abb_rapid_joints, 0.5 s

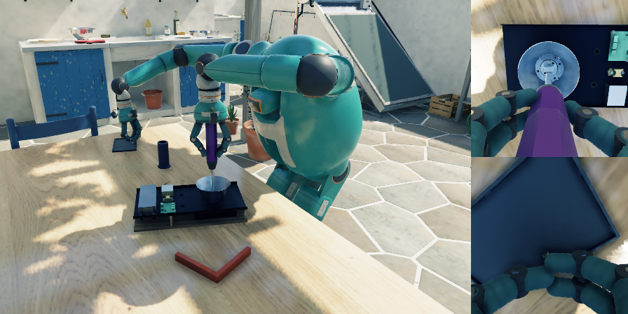R joints 67 82 -64 75 102 -74 147, 482 -475 15, -9 14 -99, -78 -62 -1, 0, tips 0 -5 128, 12 4 130, -12 4 130. L joints 107 66 -76 116 -81 88 50, 437 155 184, 0 2 -100, 92 -40 -1, 22, tips 0 20 145, 12 -19 146, -12 -19 146. Torso joints 430. Base. Camera 892 1031 590, -48 -78 -39, -86 52 1
T_ROB_R: MoveAbsJ [67.5,81.6,-64.5,74.6,102.5,-74.3,147.4], vmax, fine, tool0;
T_ROB_R: g_MoveTo 0.0;
T_ROB_R: Set_thumb [0.0,-5.2,128.0];
T_ROB_R: Set_index [11.5,4.5,129.8];
T_ROB_R: Set_middle [-11.5,4.5,129.8];
T_ROB_L: MoveAbsJ [107.2,65.9,-76.1,115.7,-81.2,87.5,50.0], vmax, fine, tool0;
T_ROB_L: g_MoveTo 22.5;
T_ROB_L: Set_thumb [0.0,20.1,145.1];
T_ROB_L: Set_index [11.5,-19.5,145.7];
T_ROB_L: Set_middle [-11.5,-19.4,145.7];
Set_torso [430.4];
Set_base [0.0,0.0,0.0];

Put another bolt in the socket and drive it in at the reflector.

T_ROB_R: MoveAbsJ [67.5,81.6,-64.5,74.6,102.4,-74.3,147.4], vmax, fine, tool0;
T_ROB_R: g_MoveTo 0.5;
T_ROB_R: Set_thumb [0.0,-3.1,127.0];
T_ROB_R: Set_index [11.5,3.3,129.3];
T_ROB_R: Set_middle [-11.5,3.1,129.3];
T_ROB_L: MoveAbsJ [106.3,65.7,-76.5,115.8,-82.2,86.9,50.0], vmax, fine, tool0;
T_ROB_L: g_MoveTo 7.6;
T_ROB_L: Set_thumb [0.0,5.2,139.2];
T_ROB_L: Set_index [11.5,-9.4,142.7];
T_ROB_L: Set_middle [-11.5,-7.9,141.7];
Set_base [-0.1,0.0,0.0];
